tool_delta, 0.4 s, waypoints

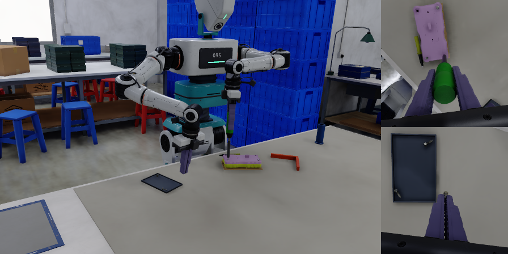R -12 581 1230, -12 98 15, 75 -1 67, 3. L 186 434 1383, 0 100 0, 6 0 -100, 32. Base. Camera 1401, 1 31 95, 100 -3 0

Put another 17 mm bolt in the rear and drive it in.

R469589457482537548501 L500500499500500500468 B500500500
